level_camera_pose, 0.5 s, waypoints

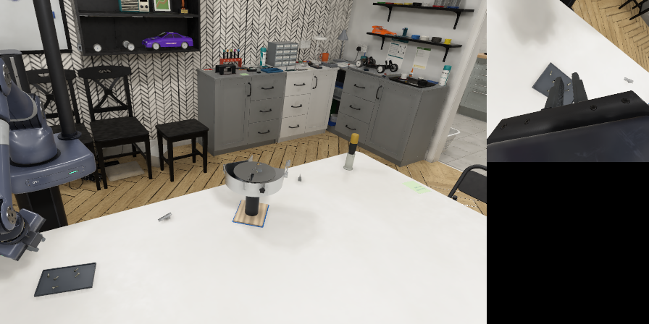R -523 628 674, -10 81 58, 30 -53 79, 18. Base. Camera 776, 2 46 89, 100 -5 0
R369657419490581558530447579018 B500500500

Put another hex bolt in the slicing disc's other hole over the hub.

R371668419495565576582459539018
